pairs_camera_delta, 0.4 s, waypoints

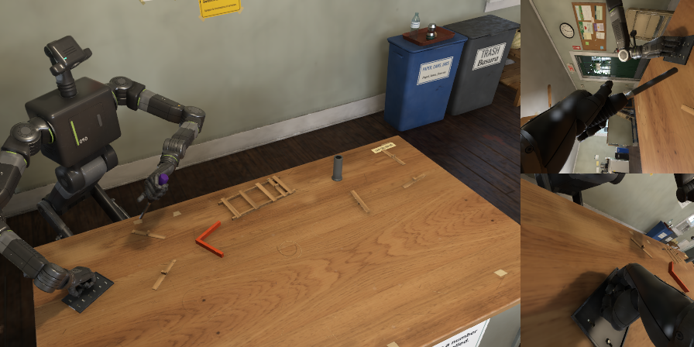R -611 405 1590, 5 80 60, 26 -59 76, 0, tips 17 37 106, 19 56 108, 6 43 74, -10 40 66, -21 39 60. L -327 98 1536, 34 89 -29, 75 -7 65, 0, tips 63 -97 79, 21 -37 85, 5 -30 72, -10 -28 66, -29 -45 75. Base. Camera 2001, -5 -80 -59

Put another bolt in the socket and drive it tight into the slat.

R: position x=-1 y=+2 z=+0 rotation rx=-0.2 ry=+0.0 rz=+0.1 thumb thumb_x=+0 thumb_y=+4 thumb_z=+0 index index_x=+0 index_y=-6 index_z=+0 middle middle_x=+0 middle_y=+0 middle_z=+0 ring ring_x=+0 ring_y=+0 ring_z=+0 little little_x=+0 little_y=+0 little_z=+0 | L: position x=+0 y=+0 z=+0 rotation rx=+0.2 ry=-0.1 rz=+0.1 thumb thumb_x=+1 thumb_y=+1 thumb_z=+1 index index_x=+0 index_y=+0 index_z=-3 middle middle_x=+0 middle_y=-2 middle_z=-3 ring ring_x=-1 ring_y=-2 ring_z=-3 little little_x=+0 little_y=+0 little_z=-1 | base forward=+0 left=+0 turn_left=+0.0
